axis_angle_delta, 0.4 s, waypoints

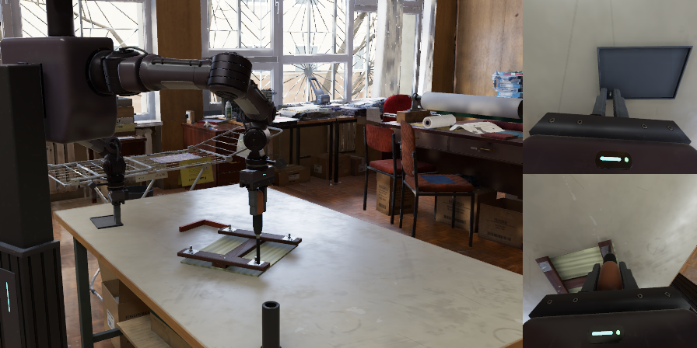R 367 -423 203, 0 -1 -100, -100 0 0, 34. L 468 310 21, 0 0 -100, 54 84 0, 12. Base. Camera -930 -1360 651, 80 57 -21, 58 -81 0

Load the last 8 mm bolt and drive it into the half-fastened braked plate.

right position: -0.1 0.0 -0.6; rotation: 0.16 -0.99 -0.03 0.2; gripper: 0.1
left position: -0.4 0.3 0.7; rotation: 0.74 -0.53 -0.42 0.2
base: 0.0 0.0 0.0
